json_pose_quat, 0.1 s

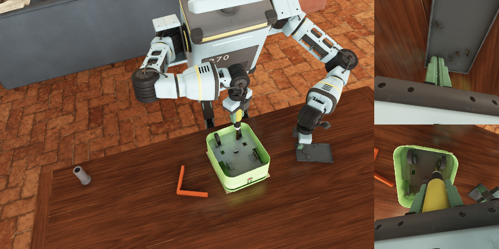R 409 -71 1006, -1 1 -100, -48 88 1, 36. L 477 199 775, 0 0 -100, 91 -41 0, 2. Base. Camera 1095 -323 1862, -64 5 -77, 23 97 -13
{"right": {"position": [0.409, -0.071, 1.006], "rotation": [0.003, 0.248, -0.969, -0.005], "gripper": 0.036}, "left": {"position": [0.477, 0.199, 0.775], "rotation": [0.001, 0.840, 0.543, -0.001], "gripper": 0.002}, "base": [0.000, 0.000, 0.000]}

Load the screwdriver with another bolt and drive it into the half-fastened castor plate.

{"right": {"position": [0.409, -0.072, 1.004], "rotation": [0.002, 0.247, -0.969, -0.004], "gripper": 0.026}, "left": {"rotation": [0.001, 0.840, 0.543, -0.002], "gripper": 0.000}}
